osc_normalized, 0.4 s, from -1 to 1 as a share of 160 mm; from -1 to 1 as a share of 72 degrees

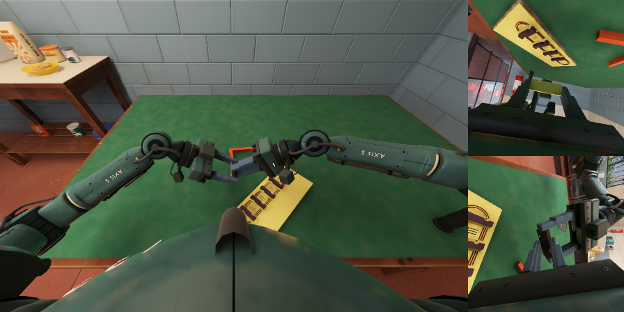R 381 -11 153, 1 85 -53, -1 53 85, 19. L 381 2 151, 0 -87 -50, 100 0 0, 58. Base. Head 0 48. Camera 108 0 516, 67 0 -74, 0 -100 0

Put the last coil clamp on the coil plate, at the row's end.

[0.000, 0.000, 0.000, 0.000, 0.000, 0.000, 1.00, 0.000, 0.000, 0.000, 0.000, 0.000, 0.000, 0.12, 0.000, 0.000, 0.000, 0.000, 0.000]
